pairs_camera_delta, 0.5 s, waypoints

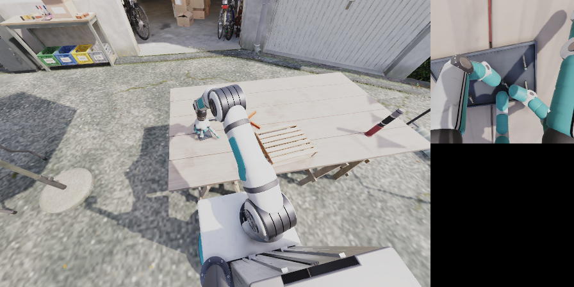R -86 -75 1034, 0 58 82, -67 61 -43, 19, tips 0 -17 132, 113 -37 129, 10 14 133, -10 14 133, -113 -37 129. Base. Head -11 55. Camera 1573, 0 -58 -82

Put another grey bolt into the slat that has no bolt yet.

position x=-1 y=+8 z=+8 rotation rx=-0.1 ry=+0.1 rz=-0.2 grip=+1 thumb thumb_x=+0 thumb_y=+0 thumb_z=+0 index index_x=+0 index_y=+0 index_z=+0 middle middle_x=+0 middle_y=+0 middle_z=+0 ring ring_x=+0 ring_y=+0 ring_z=+0 little little_x=+0 little_y=+0 little_z=+0 | base forward=+0 left=+0 turn_left=+0.0
